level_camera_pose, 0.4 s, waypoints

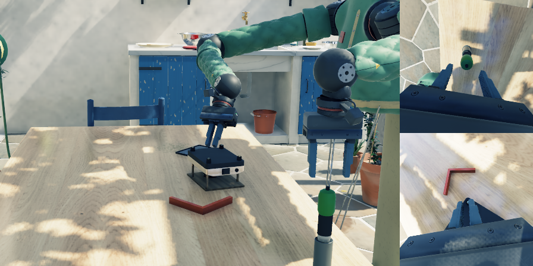R 44 446 1717, -25 76 -61, -91 4 42, 13. L 273 348 1123, 1 100 0, -100 1 -3, 60. Camera 593, 0 24 97, 100 -2 0
R511612679475576439409504542013 L568587531501600500400501497060

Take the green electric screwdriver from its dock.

L568609531500600500400500497060
